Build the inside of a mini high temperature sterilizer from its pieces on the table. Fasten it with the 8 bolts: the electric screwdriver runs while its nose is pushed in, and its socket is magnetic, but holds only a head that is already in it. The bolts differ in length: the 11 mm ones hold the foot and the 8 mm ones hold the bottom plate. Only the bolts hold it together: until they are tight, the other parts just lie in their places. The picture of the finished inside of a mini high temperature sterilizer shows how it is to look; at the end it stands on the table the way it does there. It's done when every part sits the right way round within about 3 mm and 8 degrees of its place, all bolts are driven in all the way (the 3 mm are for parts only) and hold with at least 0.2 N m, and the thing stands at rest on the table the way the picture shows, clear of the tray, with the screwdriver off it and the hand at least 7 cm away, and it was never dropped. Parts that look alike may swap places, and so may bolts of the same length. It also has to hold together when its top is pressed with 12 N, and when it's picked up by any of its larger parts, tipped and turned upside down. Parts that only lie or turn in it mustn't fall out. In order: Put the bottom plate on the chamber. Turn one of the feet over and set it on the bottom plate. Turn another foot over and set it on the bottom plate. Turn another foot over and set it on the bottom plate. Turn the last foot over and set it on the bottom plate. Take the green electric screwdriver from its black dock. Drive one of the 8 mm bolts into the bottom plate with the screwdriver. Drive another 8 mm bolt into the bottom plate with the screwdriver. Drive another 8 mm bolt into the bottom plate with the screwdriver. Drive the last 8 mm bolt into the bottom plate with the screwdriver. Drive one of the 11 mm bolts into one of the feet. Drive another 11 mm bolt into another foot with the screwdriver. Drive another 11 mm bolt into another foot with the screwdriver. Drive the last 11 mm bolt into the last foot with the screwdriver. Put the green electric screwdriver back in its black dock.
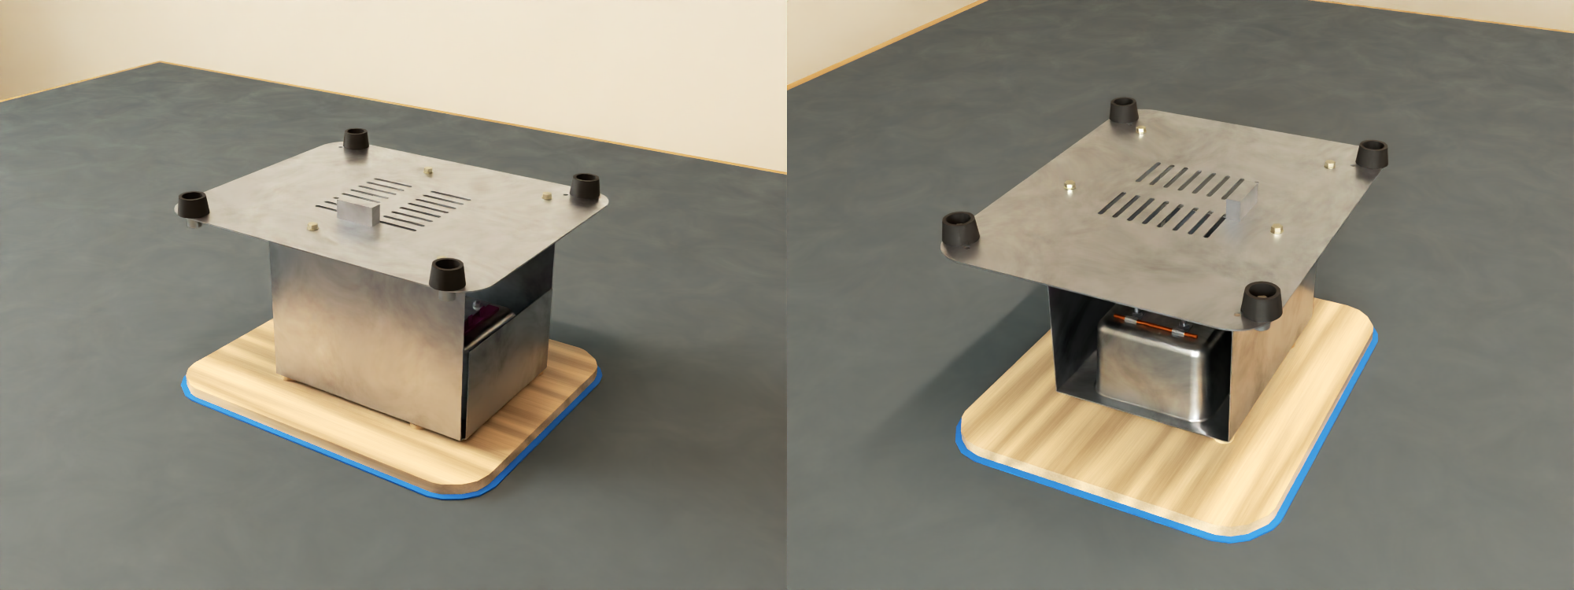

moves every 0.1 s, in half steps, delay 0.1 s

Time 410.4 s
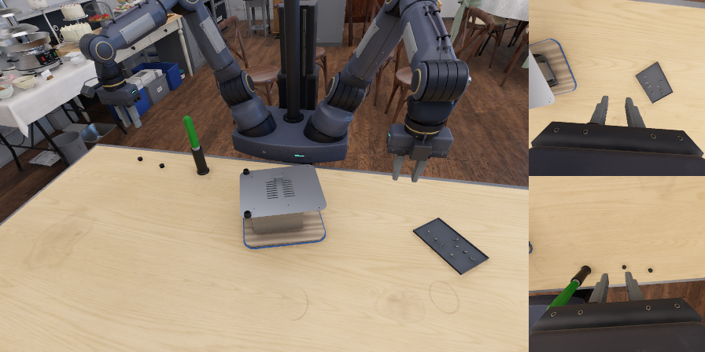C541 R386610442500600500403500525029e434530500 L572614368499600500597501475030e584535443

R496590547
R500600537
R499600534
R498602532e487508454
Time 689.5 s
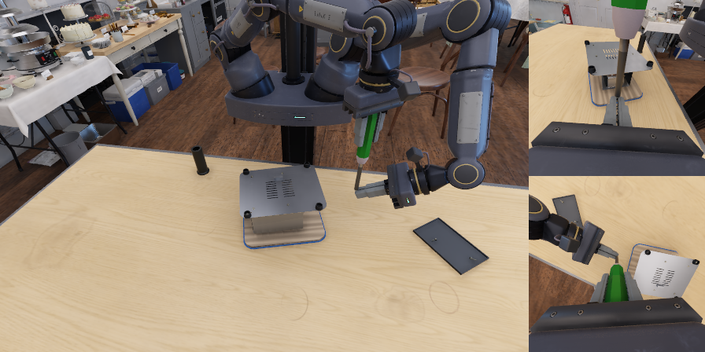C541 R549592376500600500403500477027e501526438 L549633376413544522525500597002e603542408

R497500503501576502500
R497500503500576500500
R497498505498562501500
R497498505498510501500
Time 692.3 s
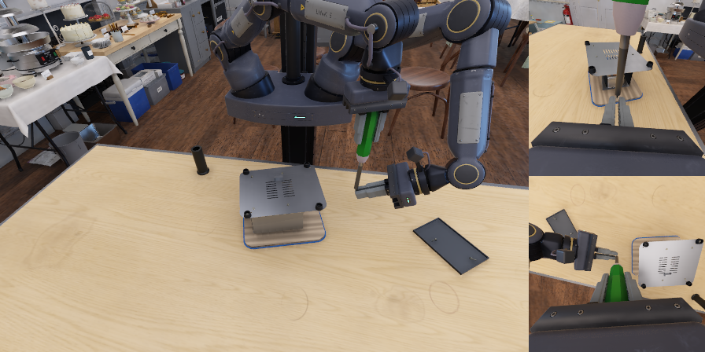C541 R549590376499600500401499489027e501526439 L549632376413544522525500597005e603542408

R497470505
R497480503
hold
R499496502
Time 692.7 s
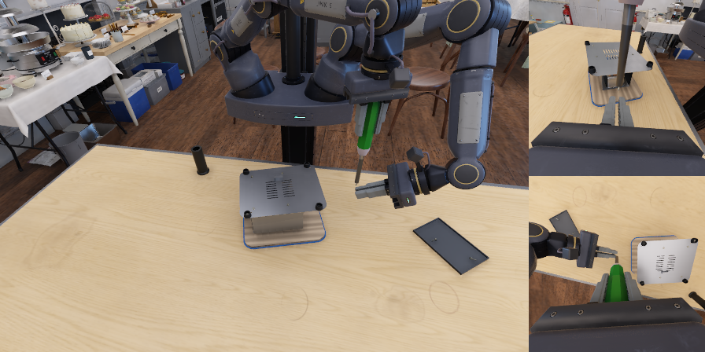C541 R549586376499600500401499489027e501525439 L549632376413544522525500597005e603542408

hold
hold
hold
hold
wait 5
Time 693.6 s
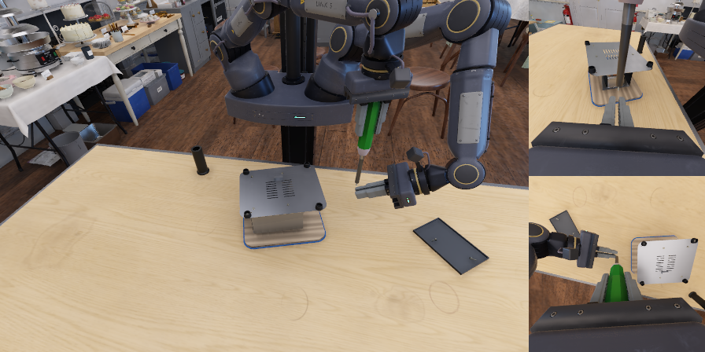C541 R549586376499600500401499489027e501526439 L549632376413544522525500597005e603542408

hold
hold
hold
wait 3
R492498502 L502496501500500500504
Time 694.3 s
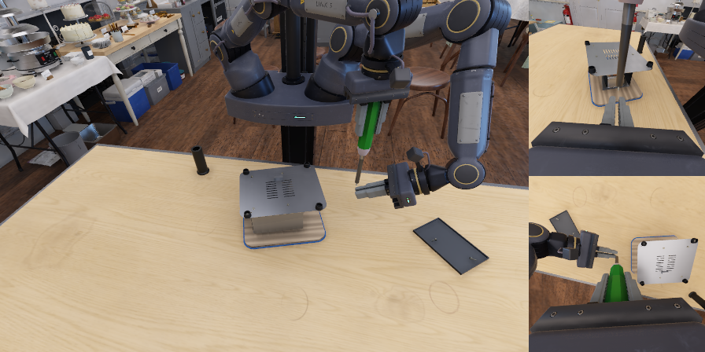C541 R549586376499600500401499489027e501526439 L549632376413544522525500597005e603542408

R485498498 L510492499
R471498492 L519488495494502500500
R456500483 L529486492485508498500
R440500477 L533490491474514497500
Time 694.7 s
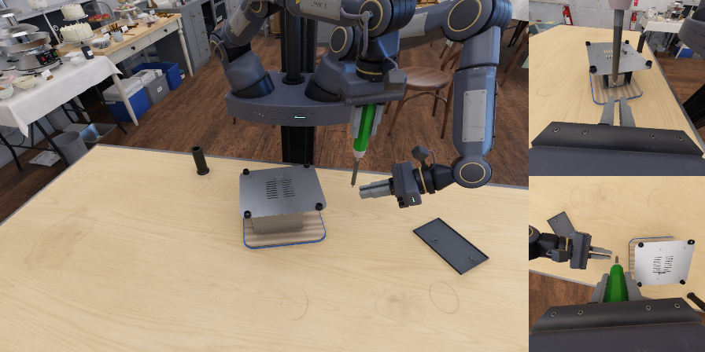C541 R544586374499600500401499489027e498524438 L553631375414545522527504596009e604541409

R426502471 L539498489460520497500
R421502470 L540506489448526494500
R428504472 L540512489440532494500
R447502480 L536516488440536492500
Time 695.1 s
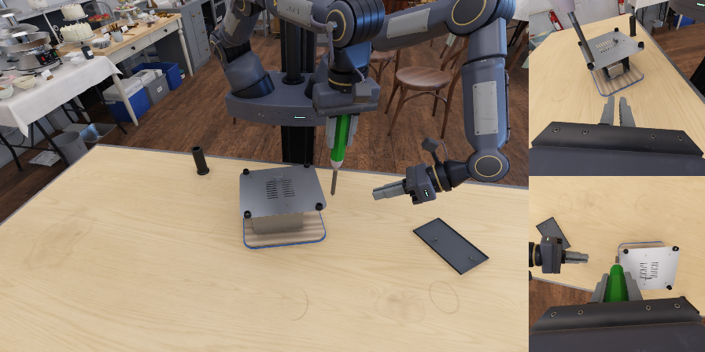C541 R529587367500600500401500489027e490522436 L561632372419555520544534583009e607539411

R465500487 L537518490440538492500
R479498493 L536518488442540491500
L537518490443542491500
L536518488445544488500
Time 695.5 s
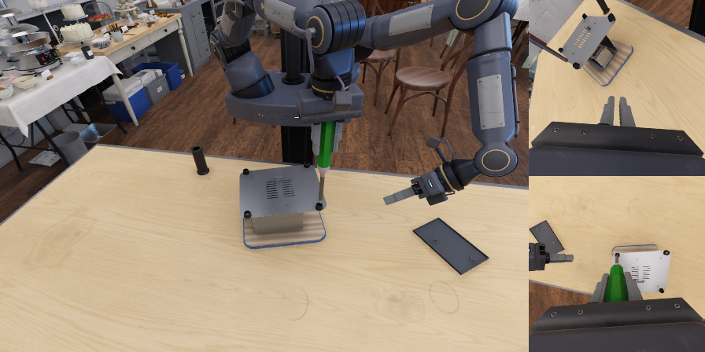C541 R524588365499600500401499489027e488523435 L569636369428567516565559548009e609538413

L537518490445546488500
L536518488447548488500
L536518488451548487500
L536518488453550486500
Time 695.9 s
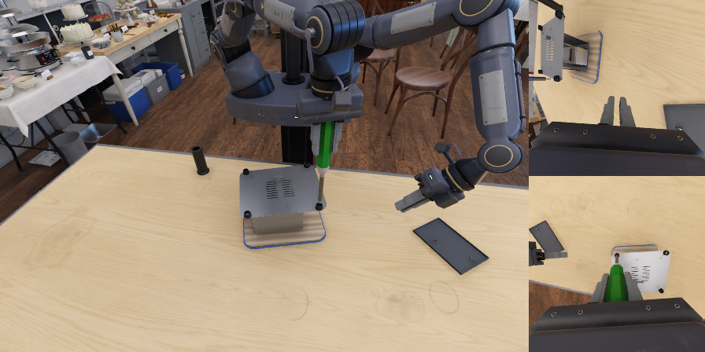C541 R524588365499600500401499489027e488523435 L577640366439578511579562500009e611538415

L534516487455552486500
L536516486456554485500
L538516487456556483500
L537518490460556482500
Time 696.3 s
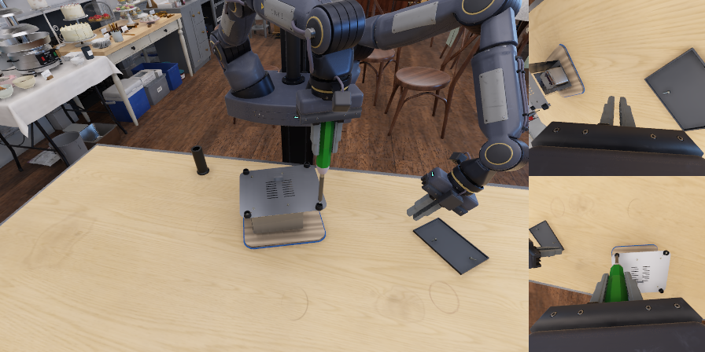C541 R524588365499600500401499489027e488523435 L584644363450587505575546452009e613538417

L536516488462558482500
L536516486464558481500
L538516487466560480500
L537518490469558479500
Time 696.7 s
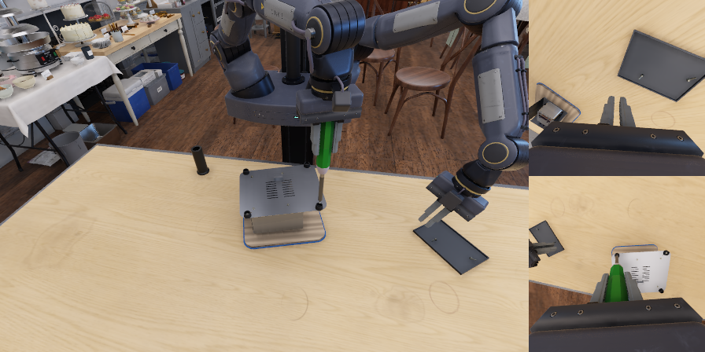C541 R524588365499600500401499489027e488523435 L592648360464593500550519416009e614539418

L530520490474550480500
L523522492481538484500
L515522494487526491500
L510522497492516494500
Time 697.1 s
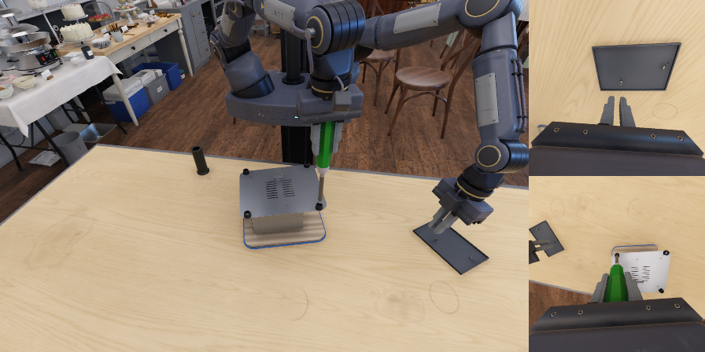C541 R524588365499600500401499489027e488523435 L598653358473596495525502403009e615541417

L504518501
L501510502
hold
hold
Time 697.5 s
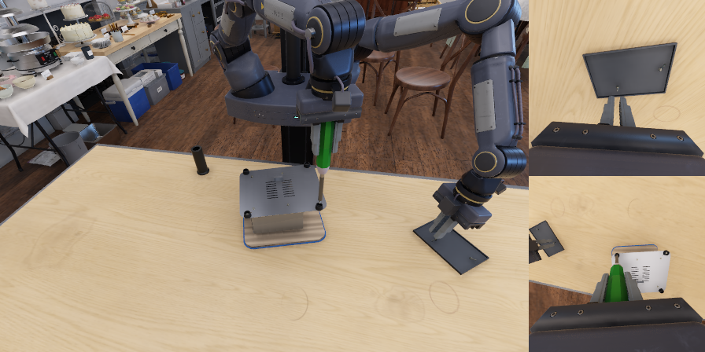C541 R524588365499600500401499489027e488523435 L598656358474596494522500402009e615543416

hold
hold
hold
hold
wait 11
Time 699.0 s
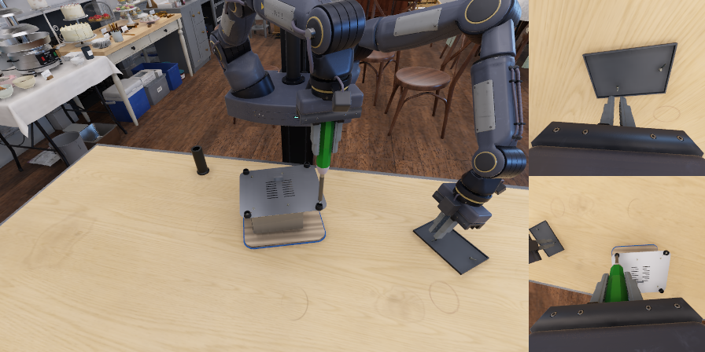C541 R524588365499600500401499489027e488523435 L598656358474596494522500402009e615543416

hold
hold
hold
hold
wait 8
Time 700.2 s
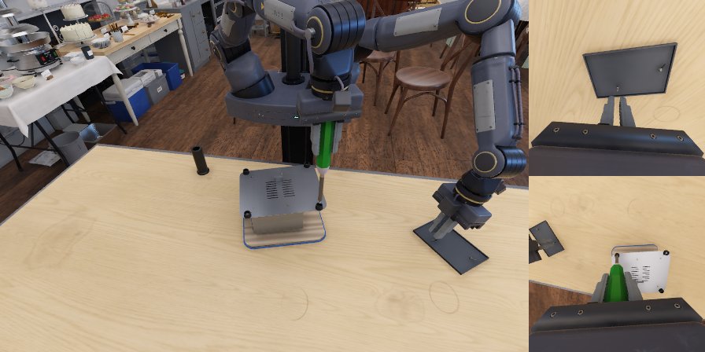C541 R524588365499600500401499489027e488523435 L598656358474596494522500402009e615543416

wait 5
L499498502
R497500505 L499504502
R497506505 L499512504500498500500
R497510505 L499520504
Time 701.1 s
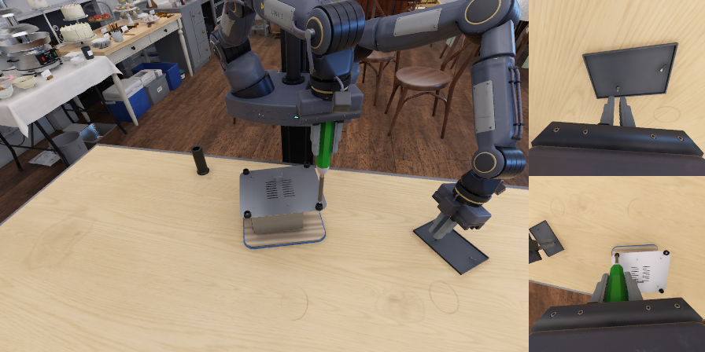C541 R524589365499600499401499489027e487523435 L598657358474596494523500403009e615544416

R497514505 L499524502500496500500
R497510505 L498522501
R497506505 L498516501
R497502505 L500510500
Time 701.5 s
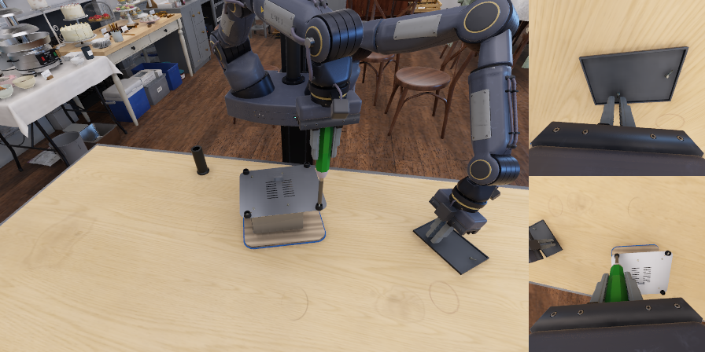C541 R524592365499600500401499489027e487523435 L598662358474596494524501403009e615547415

R497500503 L501506502
R499500502 L499504502
R499500502 L499502502
R499500502
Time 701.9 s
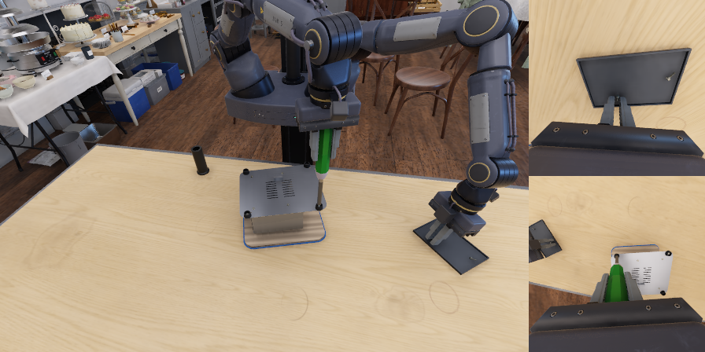C541 R524592365499600500401499489027e487523434 L598663358474596494524501403009e615548415

R499500502
hold
hold
hold
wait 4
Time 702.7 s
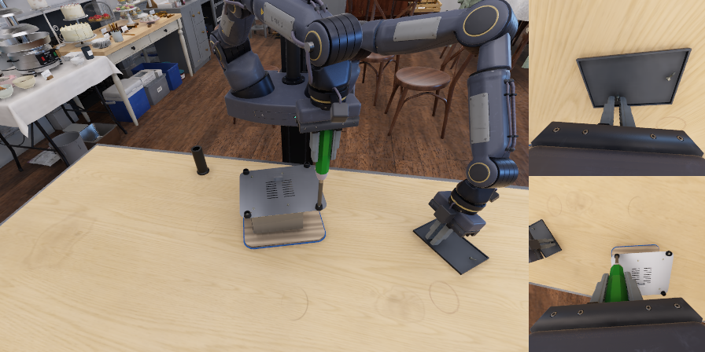C541 R524593365499600500401499489027e487523434 L598663358474596494524500403009e615548415

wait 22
L497502503
hold
R499498504
L497500503
R499498502
R499500502
R499502502
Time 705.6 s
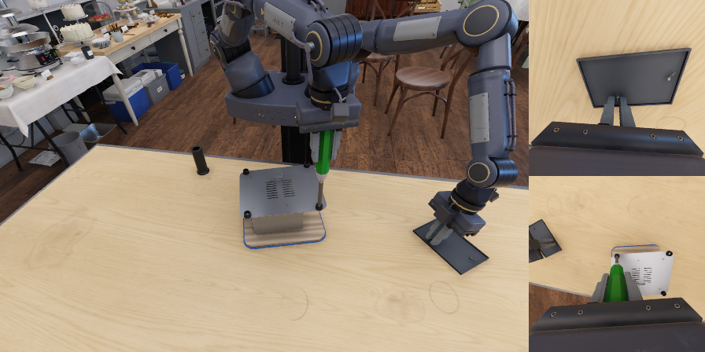C541 R524593365499600500401499489027e487523434 L598663358474596494524500403009e615548415

R499502502
R499502502
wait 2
L497500503500500500491
hold
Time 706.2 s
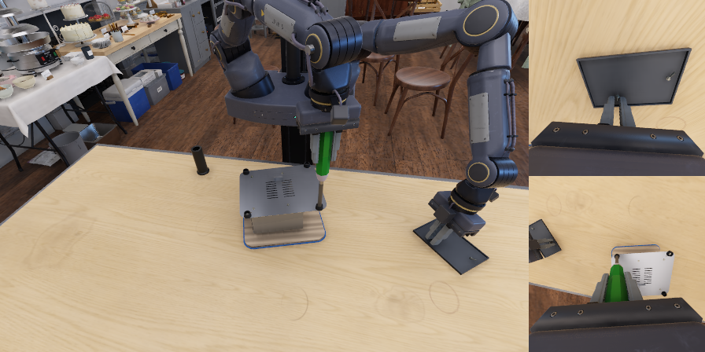C541 R524594365499600500401499489027e487523434 L598663358474596494524500403009e615548415

hold
hold
hold
hold
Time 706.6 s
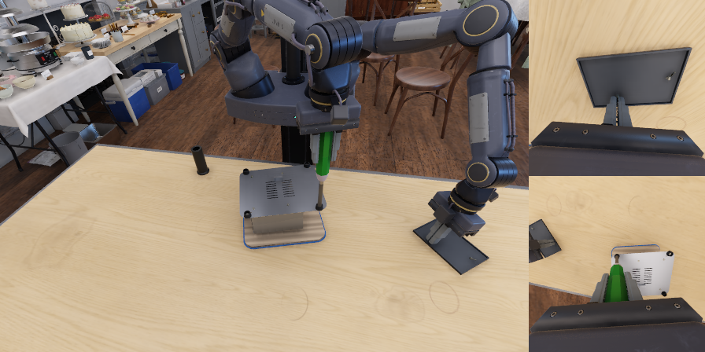C541 R524594365499600500401499489027e487523434 L598663358474596494524500403002e615548415

hold
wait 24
R497502503 L499496502
L497486505
R497506503 L495472505501496502500
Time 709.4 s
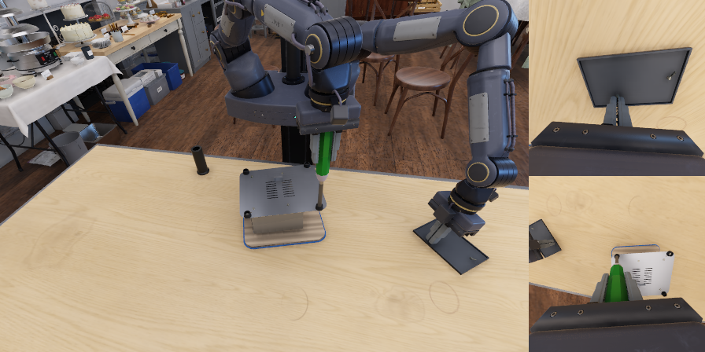C541 R524594365500600500401500489027e487523434 L598662358474596494524501403002e615548415

R499508502 L490456507505488505500
R499510502 L482454509513474509500
L468464511521458515500
R497508503 L458472514527444522500
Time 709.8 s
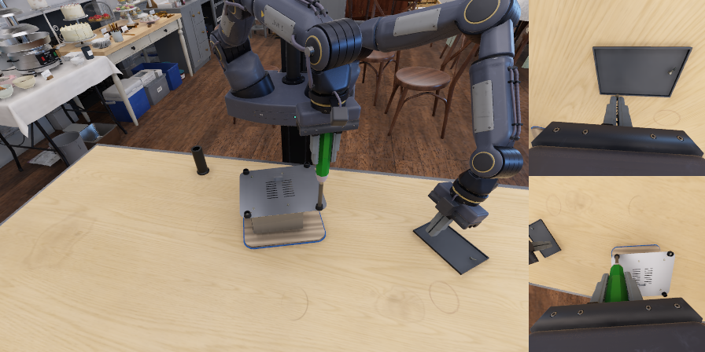C541 R524595365499600500401499489027e487524434 L594655359469595497540510409002e614542416

L455476517531438523500
L455478519535438521500
R499508502 L455478519539440520500
L453478519541440520500
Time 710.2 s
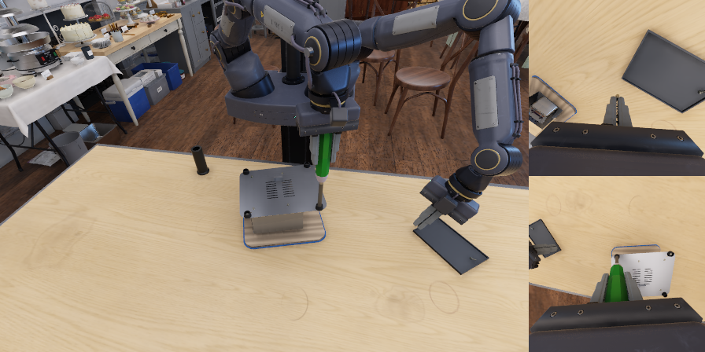C541 R524595365500600500401500489027e487524434 L585650363455589503571538441002e613541415

L451478520543442519500
R497506505 L451478520544442517500
L453476519548444516500
L455476519550448515500
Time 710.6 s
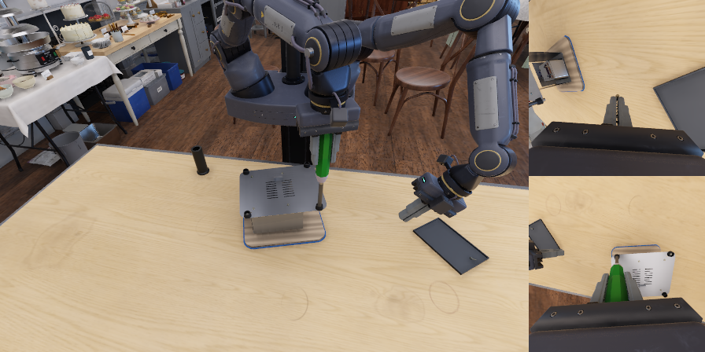C541 R524595365500600499401500489027e487523434 L576646366442581509580559488002e611540414

L453476519552448515500
L451476520554448514500
R499508502 L451476518556450514500
L453478519557454511500
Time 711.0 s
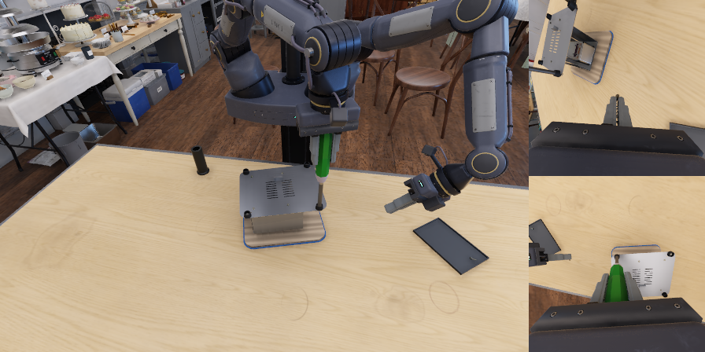C541 R524595365500600499401500489027e487523434 L566641370430570514569561540002e608540412

L455478519561456510500
L455476519561458510500
L455476519560460508500
L453474519562462508500
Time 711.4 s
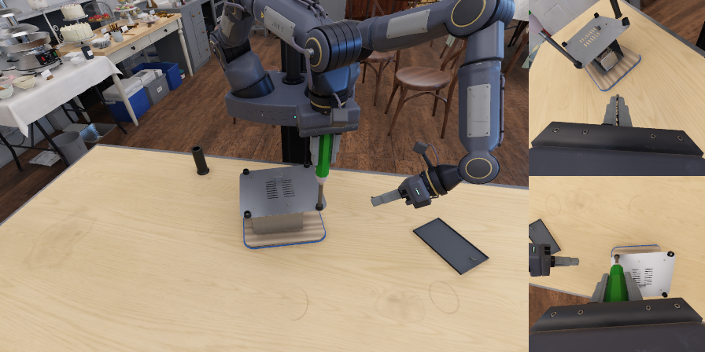C541 R524595365499600500401499489027e487524434 L557637373420557519546538580002e605540410

L455476519564466507500
R497508503 L463480515556472507500
L474486511540480503500
L486490508523488502500
